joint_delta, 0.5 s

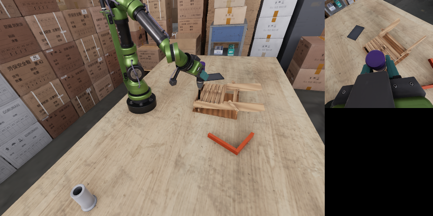R joints 8 -5 -59 133 38 67 -135, 253 -207 201, 73 19 -66, 24 -97 -1, 38. Camera -134 -724 504, 27 76 -60, 91 -40 -10

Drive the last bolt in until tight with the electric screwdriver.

R498507498510518491482462
